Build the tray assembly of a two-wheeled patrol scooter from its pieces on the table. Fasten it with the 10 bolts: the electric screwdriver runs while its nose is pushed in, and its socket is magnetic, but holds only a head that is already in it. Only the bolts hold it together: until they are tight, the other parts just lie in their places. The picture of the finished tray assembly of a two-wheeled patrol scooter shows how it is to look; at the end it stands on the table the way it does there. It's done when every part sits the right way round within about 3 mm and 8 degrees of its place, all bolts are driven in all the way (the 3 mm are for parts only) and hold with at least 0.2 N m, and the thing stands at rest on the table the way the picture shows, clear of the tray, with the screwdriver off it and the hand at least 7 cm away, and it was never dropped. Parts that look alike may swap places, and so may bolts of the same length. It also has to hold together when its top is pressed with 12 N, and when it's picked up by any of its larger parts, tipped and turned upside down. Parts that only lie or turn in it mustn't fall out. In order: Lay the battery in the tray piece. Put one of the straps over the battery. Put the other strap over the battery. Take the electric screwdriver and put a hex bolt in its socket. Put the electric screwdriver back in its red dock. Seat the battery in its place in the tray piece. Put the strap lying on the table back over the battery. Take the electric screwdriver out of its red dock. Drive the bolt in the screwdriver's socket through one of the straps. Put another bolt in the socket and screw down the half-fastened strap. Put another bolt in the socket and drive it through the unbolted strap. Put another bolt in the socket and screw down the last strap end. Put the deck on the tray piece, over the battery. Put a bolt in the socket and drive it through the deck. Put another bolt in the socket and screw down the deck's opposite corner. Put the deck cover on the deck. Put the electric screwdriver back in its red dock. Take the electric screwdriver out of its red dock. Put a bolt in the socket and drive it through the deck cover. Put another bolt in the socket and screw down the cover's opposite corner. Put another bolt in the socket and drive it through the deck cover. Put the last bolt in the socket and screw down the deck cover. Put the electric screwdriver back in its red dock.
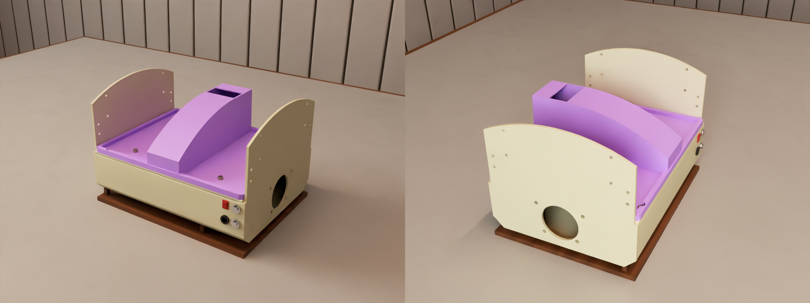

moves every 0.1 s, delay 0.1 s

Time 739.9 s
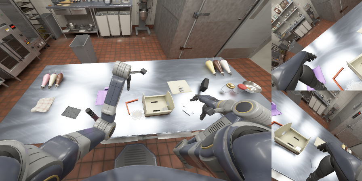C554 R590625307500600500492500600096t515488623i521606624m504606625r487607622l472604602e562635253 L487621354500600500508500400096t515512623i521394624m504394625r487393622l472396602e462623278

R499499499 L499499499
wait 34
B500499500
B499493503
B498482507
B497470510
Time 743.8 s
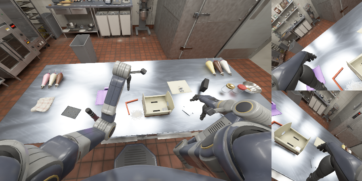C554 R591625307500600500492500600096t515488623i521606624m504606625r487607622l472604602e564635253 L488622354501600500508500400096t515512623i521394624m504394625r487393622l472396602e464623278

B497460513
B496453517
B496448519
B495445519
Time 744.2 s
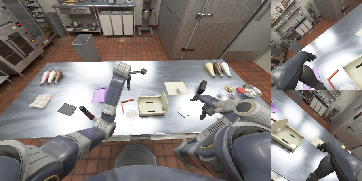C554 R590625307500600500492500600096t515488623i521606624m504606625r487607622l472604602e561635253 L487621354500600500507500400096t515512623i521394624m504394625r487393622l472396602e461623278

L498500499 B495445519
B496447519
B497453517
B497461514
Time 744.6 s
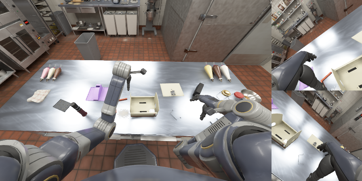C554 R589626307499600500492500600096t515488623i521606624m504606625r487607622l472604602e561635253 L487621354500600500508500400096t515512623i521394624m504394625r487393622l472396602e460623278

B497470510
B498481507
B499492503
B499493503
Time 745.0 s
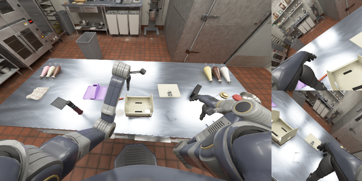C554 R589626307499600500492500600096t515488623i521606624m504606625r487607622l472604602e560635253 L486622354500600500508500400096t515512623i521394624m504394625r487393622l472396602e460623278

B496485506
B493473510
B491462513
B490454516
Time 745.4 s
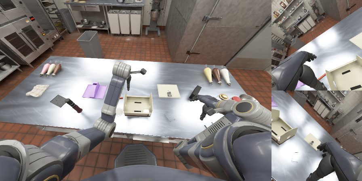C554 R591625307500600500492500600096t515488623i521606624m504606625r487607622l472604602e564635252 L488622353501600500508500400096t515512623i521394624m504394625r487393622l472396602e464623277

B489448519
B488445520
B488445521
B488448520
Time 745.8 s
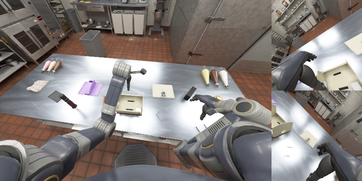C554 R590625307500600500492500600096t515488623i521606624m504606625r487607622l472604602e561635253 L487622354500600500508500400096t515512623i521394624m504394625r487393622l472396602e461623278

B489452518
B491458515
B493467512
B495478509
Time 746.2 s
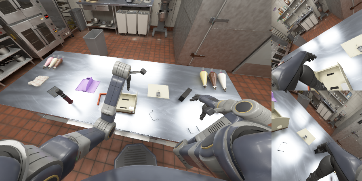C554 R589626307499600500492500600096t515488623i521606624m504606625r487607622l472604602e560635253 L486621354500600500508500400096t515512623i521394624m504394625r487393622l472396602e460623278

B497489505
B498494502
B495488504
B490477509
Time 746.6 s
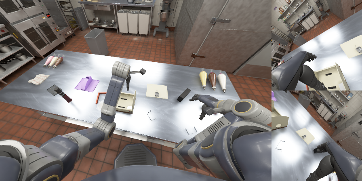C554 R590625307500600500492500600096t515488623i521606624m504606625r487607622l472604602e563635252 L487622354501600500508499400096t515512623i521394624m504394625r487393622l472396602e463623277

B486465513
B483456516
B480449519
B479446521
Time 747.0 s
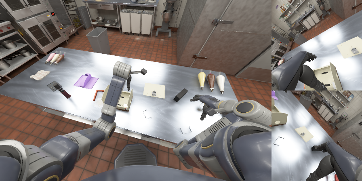C554 R590625307499600500492500600096t515488623i521606624m504606625r487607622l472604602e562635253 L488621353500600500507500400096t515512623i521394624m504394625r487393622l472396602e462623278

B479445521
B480448520
B481452519
B483458516
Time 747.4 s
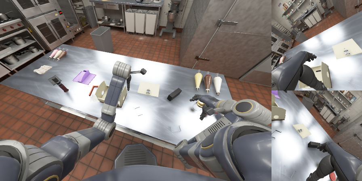C554 R590626307499600500492500600096t515488623i521606624m504606625r487607622l472604602e561635253 L487622354500600500508500400096t515512623i521394624m504394625r487393622l472396602e461623278

B487467513
B491478509
B496489504
hold
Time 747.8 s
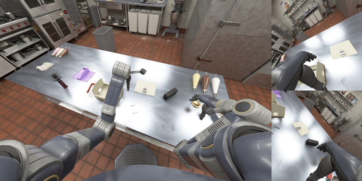C554 R589626307499600500492500600096t515488623i521606624m504606625r487607622l472604602e560635253 L486621354500600500508500400096t515512623i521394624m504394625r487393622l472396602e459623278

hold
hold
hold
hold
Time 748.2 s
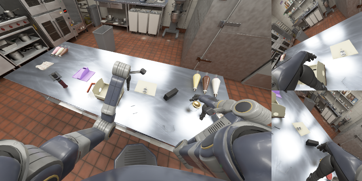C554 R590625307500600500492500600096t515488623i521606624m504606625r487607622l472604602e562635252 L487622354500600500508500400096t515512623i521394624m504394625r487393622l472396602e462623277

hold
hold
hold
hold
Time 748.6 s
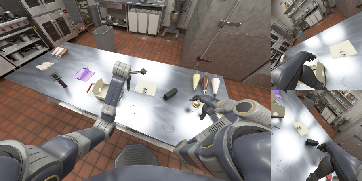C554 R590625307500600500492500600096t515488623i521606624m504606625r487607622l472604602e561635253 L487622354500600500508500400096t515512623i521394624m504394625r487393622l472396602e461623278

hold
hold
hold
hold
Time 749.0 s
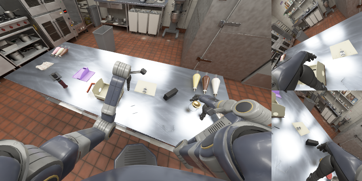C554 R590625307500600500492500600096t515488623i521606624m504606625r487607622l472604602e562635253 L487622354500600500508500400096t515512623i521394624m504394625r487393622l472396602e461623278

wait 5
R499500499
R499504506500499499500
R498511516500497498500t500502501i500498501m500498500r500498500l500498501
R498518527501494497500t500506502i500497501r500497500
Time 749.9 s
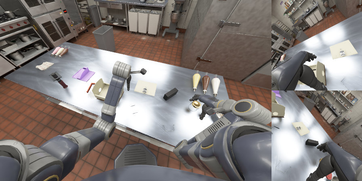C554 R590627309500600500491500600096t515488623i521606624m504606625r487607622l472604602e561636252 L487622354500600500508500400096t515512623i521394624m504394625r487393622l472396602e461623278

R497523535501493496500t500517504i500491503m500495501
R498525537501493496500t500501500i500499500m500499500
R500524538501493496500t500499499i500499500m500498500r500498500
R500523538502492495500t500496499m500500499r500497500l500498501
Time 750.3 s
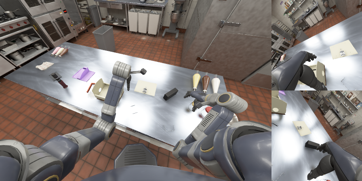C554 R589638325505600500480501598089t515497626i521600626m504603626r488604622l472602603e561635254 L487622354500600500508500400096t515512623i521394624m504394625r487393622l472396602e462623278

R499523538502492495500t500510502i500494501m500497500
R499523539502493496500t500499500i500499500l500498501
R498523539503493496500t500499499i500499499m500497500r500498500l500502499
R499525538503493495500t500497499i500501500m500499500r500496500l500497502
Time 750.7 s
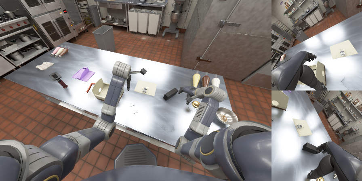C554 R590649343511599503469501595086t515498626i521598626m504600625r488601622l472600604e565634259 L487622354500600500508500400096t515512623i521394624m504394625r487393622l472396602e461623278

R500526537503492495500t500513501i500494501m500496500
R499526536503492496500t501529501i499485502m500492500
R498525536503493496500t501535499i499481501m500490500r500496500l501496502
R498524538503493496500t501526497i500485500m500491500r500495500l501496502
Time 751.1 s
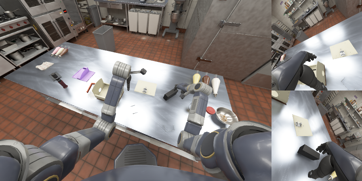C554 R589661359517598507458501591060t515516626i521588627m504594625r488597622l472597606e568632266 L487622354500600500508500400096t515512623i521394624m504394625r487393622l472396602e461623277

R497522539503493496500t499487498i501498498m500492500r500487500l500494502
R497519532503494497500t499472499i501512498m500502500r500498500l500498501
R497515523503495497500t499473500m500505500r500502500l500501500
R498508513502497498500
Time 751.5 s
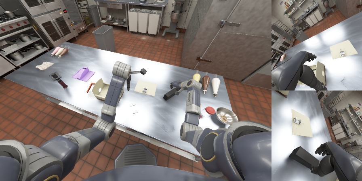C554 R589671375521597512449501586062t515510625i521586626m504588625r488589622l472593608e572627275 L487622353500600500508500400096t515512623i521394624m504394625r487393622l472396602e461623277

Ri500503500
hold
hold
hold
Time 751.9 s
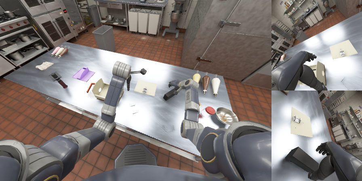C554 R588672377522597513448501585075t515502624i521592625m504592625r488592622l473593608e572627276 L487622353500600500508500400096t515512623i521394624m504394625r487393622l472396602e461623277

hold
hold
hold
R499499499
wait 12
R499500499
R499507500500499500500
R498515501501498500500
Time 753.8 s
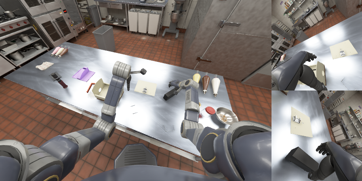C554 R588673378522597513448500585075t515501624i521592625m504592625r488592622l473593608e572627276 L487622353500600500508500400096t515512623i521394624m504394625r487393622l472396602e461623277

R498521501501497500500
R499524501500497501500
R500524500
R501521499
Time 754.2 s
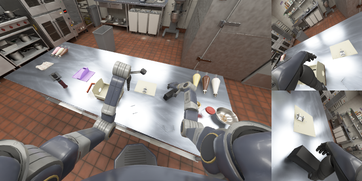C554 R588683379521597514444500583075t515501624i521592625m504592625r488592622l473593608e572626278 L487622353500600500508500400096t515512623i521394624m504394625r487393622l472396602e461623277

R500516499
R499510499
R499505499
hold
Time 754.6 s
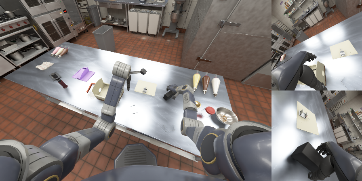C554 R588690378521597514444500583075t515501624i521592625m504592625r488592622l473593608e572625279 L487622353500600500508500400096t515512623i521394624m504394625r487393622l472396602e461623277

hold
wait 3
Rt500503500i500497500m500497500r500497500l500497501
Rt500511500i500488500m500488500r500488500l500488501
Rt500512500i500488500m500488500r500488500
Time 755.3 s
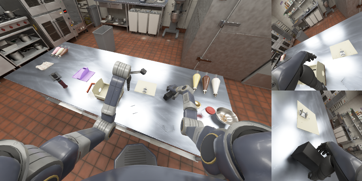C554 R589690379521597514444500583072t515503624i521590625m504590625r488590622l473590609e572625279 L487622353500600500508500400096t515512623i521394624m504394625r487393622l472396602e461623277

Rt500506500i500495500m500498500r500495500l500497500
Rt501508500i500497500m500498500r500496500l500499500
Rt501519497i499490499m500494499l500499500
Rt502531493i499483497m500489498
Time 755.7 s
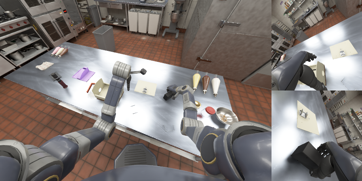C554 R589690379521597514444500583050t515515625i521580625m504582625r488580622l473582610e572625279 L487622353500600500508500400096t515512623i521394624m504394625r487393622l472396602e461623277

Rt500497500i500501500m500499500
Rt500492501
Rt500491501i500504501
Rt500498500i500497500m500497500r500496500l500497500
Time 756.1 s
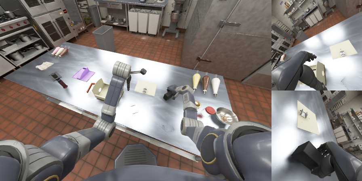C554 R588690379521597514444500583047t515516624i521578625m504578625r488579622l473581609e572625279 L487622353500600500508500400096t515512623i521394624m504394625r487393622l472396602e461623277

Ri500495500m500495500r500495500l500496500
Ri500494500m500495500r500495500l500496500
Ri500495500m500495500r500495500l500496500
Ri500495500m500495500r500495500l500495500
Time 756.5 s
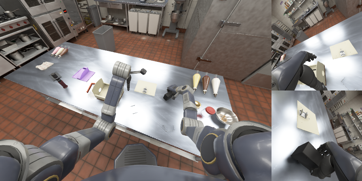C554 R589690379521597514444500583043t515515624i521573626m504573625r488573622l473577609e572625279 L487622353500600500508500400096t515512623i521394624m504394625r487393622l472396602e461623277

Ri500499500m499500500r500494500l500495500
Rt500510499i500495499m500499499r500498499l500494500
Rt501524496i500489497m500496498r500497499l500496500
Rt503535490i499482494m501492497r500495498
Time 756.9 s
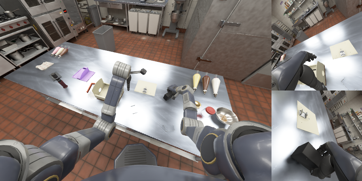C554 R589690379521597514444500583039t515517624i521571625m504572625r487571622l472570609e572625279 L487622353500600500508500400096t515512623i521394624m504394625r487393622l472396602e462623277

Rt503534490i499482495m500491498l500498500
Rt503535489i499480494m500490498l500497500
Rt503535489
R499499499i500480494
hold
Rl501497499
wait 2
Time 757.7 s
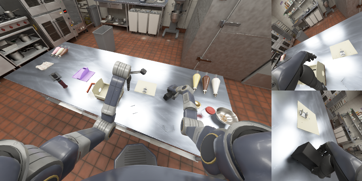C554 R588690379521597514444500583036t515519624i520570625m504570625r488570621l473570609e572625279 L487622353500600500508500400096t515512623i521394624m504394625r487393622l472396602e461623277

hold
Rl500498500
Rr501495499
hold
hold
hold
hold
Rl501497500
hold
hold
hold
hold
hold
hold
hold
Rm501490497
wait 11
Rt503536488i499481495
hold
hold
hold
Ri500480494
hold
hold
hold
hold
hold
hold
R499498499
R498493499
R496487498500501501500
R493478498498504504500
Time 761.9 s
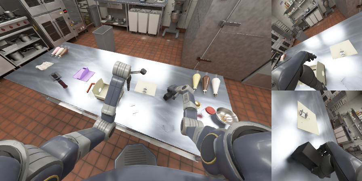C554 R588689378520597514444500583036t517519624i521570626m504570625r488570621l473569609e572626278 L487622353500600500508500400096t515512623i521394624m504394625r487393622l472396602e461623277

R488472495495507509500
R482474491493509513500
R478480488492511516500t500536488
R477487488492512518500
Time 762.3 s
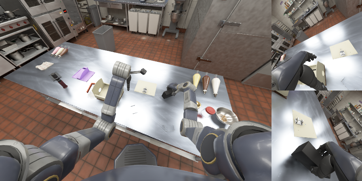C554 R581680375506600504454499589036t517519624i521570626m504570625r488569621l473568609e571627277 L487621353500600500508500400096t515512623i521394624m504394625r487393622l472396602e461623277

R477491489492512519500e499501498
R477494488493512519500
R478496487494512519500
R478496487495511520500t500536488
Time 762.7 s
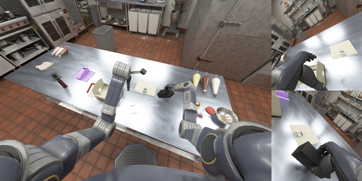C554 R570677369476597494472499596036t517519624i521570626m504570625r488569621l473568609e568629274 L487622353500600500508500400096t515512623i521394624m504394625r487393622l472396602e461623277

R478497487496511520500
R478498486497512519500t500536488
R477499486498512519500
R478498486499512520500t500536488
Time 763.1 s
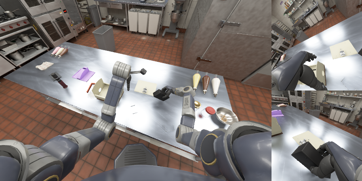C554 R559677364448585496490499600036t516519624i521570626m504570625r488570621l473568609e563632267 L487622353500600500508500400096t515512623i521394624m504394625r487393622l472396602e461623277

R478498486500512520500
R477499487501511520500
R476499486501511521500
R477500485502512520500t500536488
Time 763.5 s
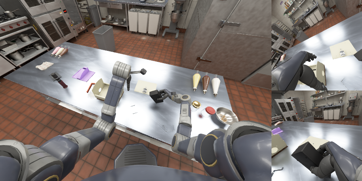C554 R549676359424565507509499600036t516519624i521570626m504570625r488570621l473569609e557635256 L487622353500600500508500400096t515512623i521394624m504394625r487393622l472396602e461623277

R477501484504512520500
R476501484505511520500
R477501485505511518500
R481499487504510515500
